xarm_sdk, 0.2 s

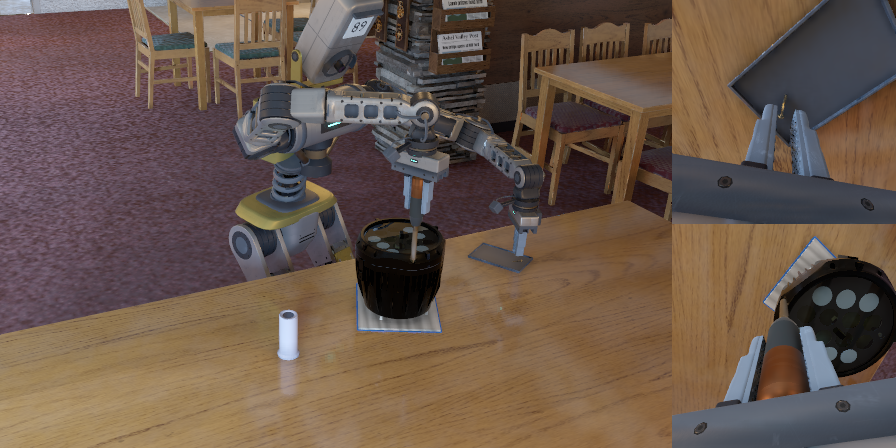R 505 -177 314, 0 0 -100, -100 -8 0, 31. L 515 281 41, 0 0 -100, -72 69 0, 14. Base. Camera 1382 -1405 991, -60 67 -44, 74 68 2
right.set_servo_cartesian([505.0, -176.8, 313.7, -179.9, 0.2, -85.3])
right.set_gripper_position(237)
left.set_servo_cartesian([515.2, 281.4, 41.3, 180.0, -0.1, -133.9])
left.set_gripper_position(110)
base.move(0.0, 0.0, 0.0)

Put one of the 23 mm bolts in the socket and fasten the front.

right.set_servo_cartesian([505.0, -176.8, 308.1, -180.0, 0.1, -85.3])
right.set_gripper_position(0)
left.set_servo_cartesian([515.4, 281.4, 41.4, 180.0, -0.1, -133.9])
base.move(-0.1, 0.0, 0.0)
